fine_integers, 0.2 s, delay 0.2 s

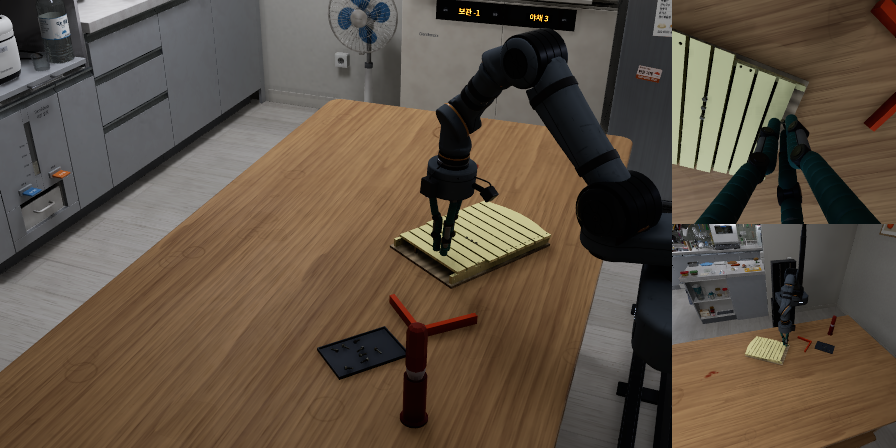R 555 -168 70, 6 1 -100, -50 86 -2, 10. Base. Camera 192 1249 945, 34 -80 -49, -92 -39 -2
55458,-16794,6958,-8026,29766,-136,973,0,0,0

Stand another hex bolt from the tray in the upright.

55254,-22874,6797,-3633,31011,-130,884,-1,19,0
